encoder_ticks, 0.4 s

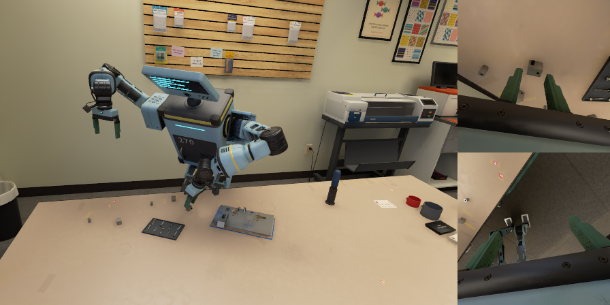R joints 10 128 36 116 126 -83 43, 415 -311 292, 0 0 -100, 0 -100 0, 110. L joints 136 44 -126 120 -80 44 -34, 423 138 40, -5 -36 -93, 99 -16 1, 37. Torso joints 353. Base. Camera 1358 619 731, -88 -29 -38, -34 94 7
2164,3508,2456,3373,3482,1109,2536,110,3600,2544,612,3411,1143,2550,1665,37,353,0,0,2048

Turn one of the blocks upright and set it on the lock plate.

2164,3507,2456,3373,3482,1109,2536,110,3590,2524,604,3400,1122,2549,1685,37,353,0,0,2048
